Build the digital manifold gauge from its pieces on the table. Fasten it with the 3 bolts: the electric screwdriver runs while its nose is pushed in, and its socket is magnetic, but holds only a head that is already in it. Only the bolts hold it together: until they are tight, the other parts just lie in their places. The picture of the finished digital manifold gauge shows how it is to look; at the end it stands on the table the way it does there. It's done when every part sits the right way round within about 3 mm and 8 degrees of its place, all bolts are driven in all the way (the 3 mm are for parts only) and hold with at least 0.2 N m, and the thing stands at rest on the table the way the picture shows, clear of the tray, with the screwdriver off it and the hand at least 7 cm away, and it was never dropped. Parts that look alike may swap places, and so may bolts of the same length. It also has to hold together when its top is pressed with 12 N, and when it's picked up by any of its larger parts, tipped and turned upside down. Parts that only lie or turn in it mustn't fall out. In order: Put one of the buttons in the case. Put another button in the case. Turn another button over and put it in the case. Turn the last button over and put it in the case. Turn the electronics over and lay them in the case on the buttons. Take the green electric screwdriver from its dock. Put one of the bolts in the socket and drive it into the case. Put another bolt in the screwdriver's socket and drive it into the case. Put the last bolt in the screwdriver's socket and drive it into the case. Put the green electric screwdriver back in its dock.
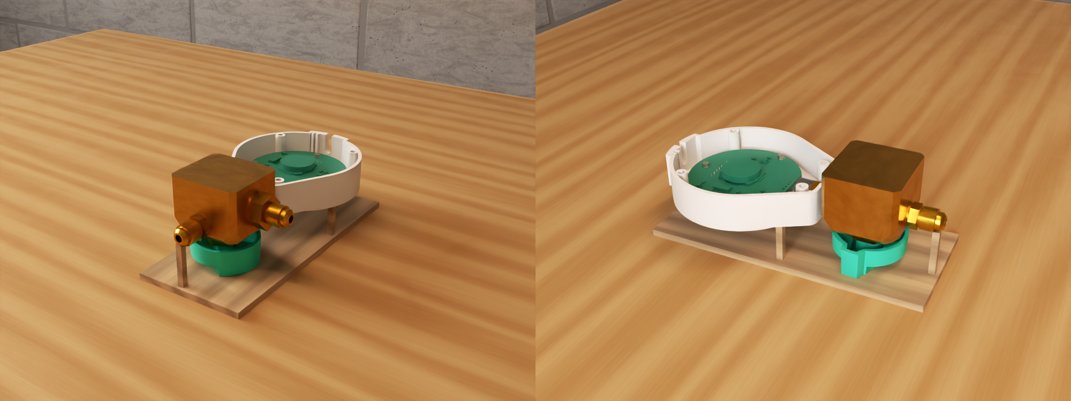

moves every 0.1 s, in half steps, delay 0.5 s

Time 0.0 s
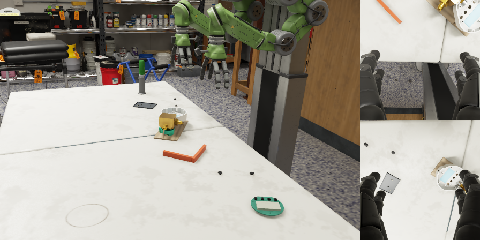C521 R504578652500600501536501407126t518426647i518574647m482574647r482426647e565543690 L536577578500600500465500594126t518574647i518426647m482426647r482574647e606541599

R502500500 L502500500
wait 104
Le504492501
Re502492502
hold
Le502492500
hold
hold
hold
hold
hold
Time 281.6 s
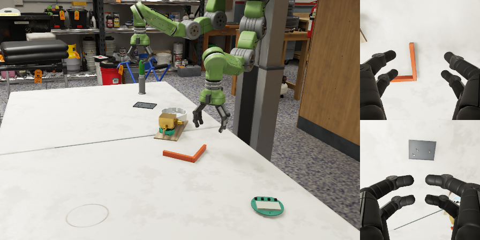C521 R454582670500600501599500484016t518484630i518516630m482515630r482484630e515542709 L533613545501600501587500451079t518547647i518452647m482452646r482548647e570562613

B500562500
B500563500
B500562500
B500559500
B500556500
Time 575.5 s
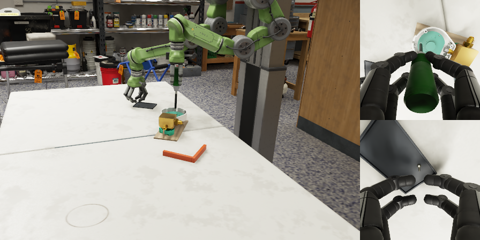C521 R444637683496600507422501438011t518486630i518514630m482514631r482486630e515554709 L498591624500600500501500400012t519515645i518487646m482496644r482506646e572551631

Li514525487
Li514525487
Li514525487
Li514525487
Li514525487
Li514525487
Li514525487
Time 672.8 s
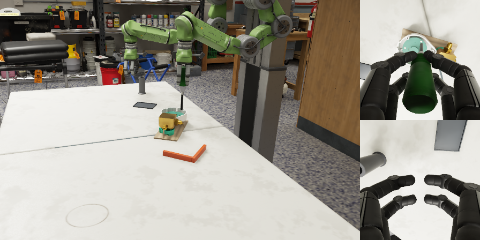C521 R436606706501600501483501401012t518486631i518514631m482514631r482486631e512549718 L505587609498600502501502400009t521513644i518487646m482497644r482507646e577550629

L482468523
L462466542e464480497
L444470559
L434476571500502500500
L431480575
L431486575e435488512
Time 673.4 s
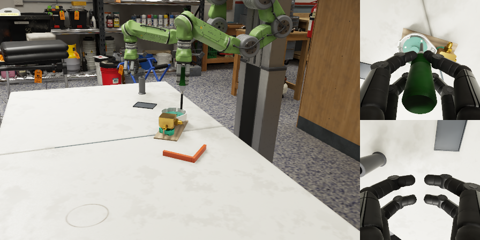C521 R436606706501600501483501401012t518486631i518514631m482514631r482486631e512549718 L505586610498600502501502400009t521512644i518487646m482497644r482507646e576549629

L433488575
L435490576
L435492576
L437494576
L438494574
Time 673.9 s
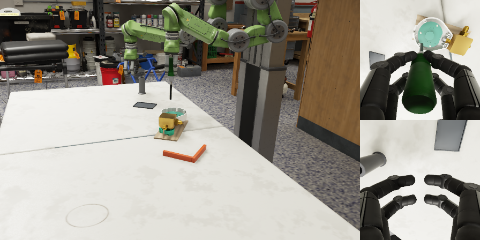C521 R436606706501600501483501401012t518486631i518514631m482514631r482486631e512549718 L490580625498600501500501400009t521512644i518487646m482496644r482507646e564543630

L435492576
L436490574
L443486565
L454486552
L474490530
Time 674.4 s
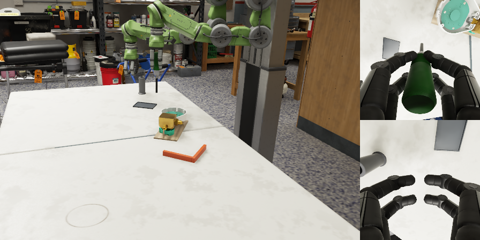C521 R436606706501600501483501401012t518486631i518514631m482514631r482486631e512550718 L473578646499600501500501400009t521512644i518488646m482496644r482507646e547539637

L492494509
Lt498486493
hold
hold
B500498500
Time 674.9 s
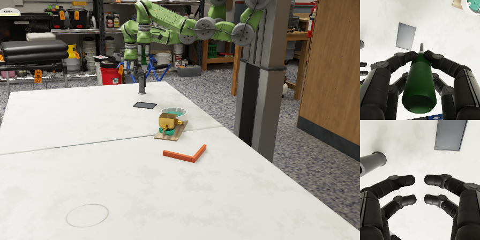C521 R436606706501600501483501401012t518486631i518514631m482514631r482486631e512550718 L458577663499600501500501400009t521512644i518488646m482497644r482507646e531532646

B498492500
B495483500
B492473500
B490464500
B488455500
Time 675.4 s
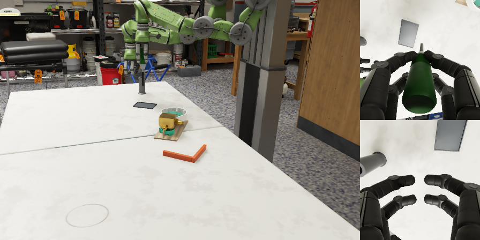C521 R436606706501600501483501401012t518486631i518514631m482514631r482486631e512550718 L456576666498600502500502400009t521512644i518488646m482497644r482507646e530532646

B486449500
B485445500
B484443501
B484442501
B485443500
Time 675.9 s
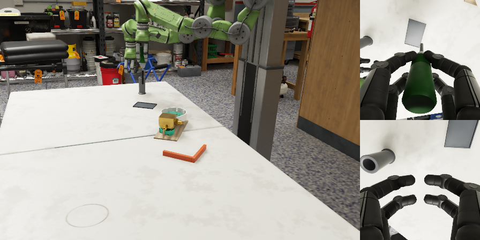C521 R435606716501600501483501401012t518486631i518514631m482514631r482486631e511550729 L455576675498600502500502400009t521512644i518488646m482497644r482507646e529532657

B485445500
B486449500
B488455500
B490463500
B492471500
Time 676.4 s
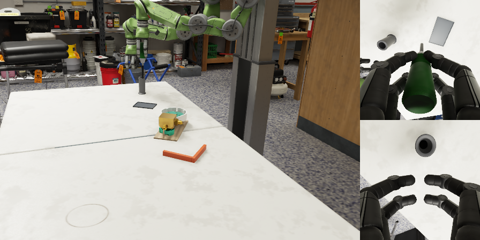C521 R432606747501600501483501401012t518486631i518514631m482514631r482486631e508550759 L452576706498600502500502400009t521512644i518488646m482497644r482507646e526532687

B495480500
B498490500
hold
hold
hold
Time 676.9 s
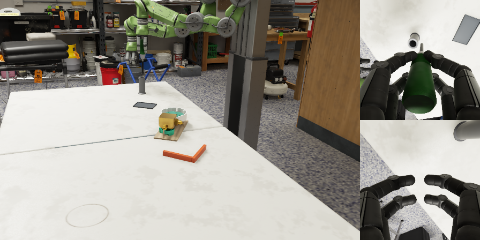C521 R429606774501600500483501401012t518486631i518514631m482514631r482486631e506550785 L449576734498600501500501400009t521512644i518488646m482497644r482507646e524532713

hold
hold
hold
hold
hold
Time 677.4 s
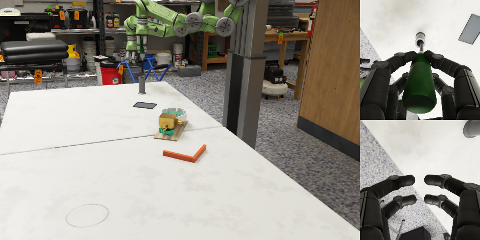C521 R429606778501600501484501401012t518486631i518514631m482514631r482486631e505550791 L448576738498600502500502400009t521512644i518488646m482497644r482507646e523532719

hold
hold
hold
L504498501
L502506500
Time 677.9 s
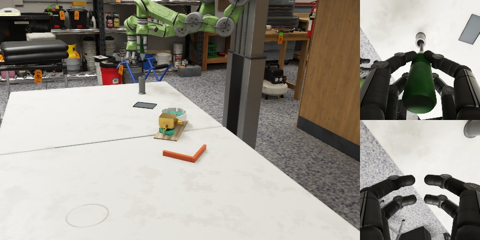C521 R429606779501600501483501401012t518486631i518514631m482514631r482486631e505550791 L448576739498600502500502400009t521512644i518488646m482497644r482507646e523532719

L500514498
L501512496
hold
hold
hold
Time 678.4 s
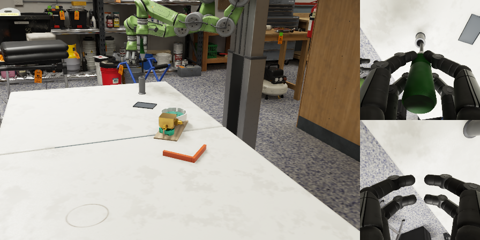C521 R429606778501600501484501401012t518486631i518514631m482514631r482486631e505550791 L448576738498600502500502400009t521512644i518488646m482497644r482507646e523532719

hold
hold
hold
hold
hold
